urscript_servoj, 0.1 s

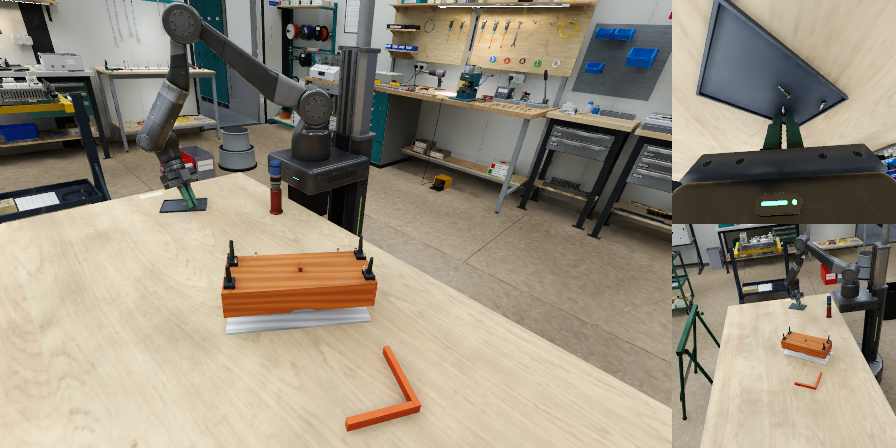R joints 28 67 82 27 55 28, 446 -174 19, -11 49 -87, -97 -23 0, 6. Torso joints 533. Base. Camera 852 920 552, -63 -61 -48, -72 69 7
servoj([0.4835, 1.1772, 1.4271, 0.4783, 0.9566, 0.4908])
rq_move(241)
set_torso([0.533])
set_base([0.000, 0.000, 0.0000])

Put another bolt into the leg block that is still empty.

servoj([0.4842, 1.1795, 1.4255, 0.4782, 0.9578, 0.4899])
rq_move(209)
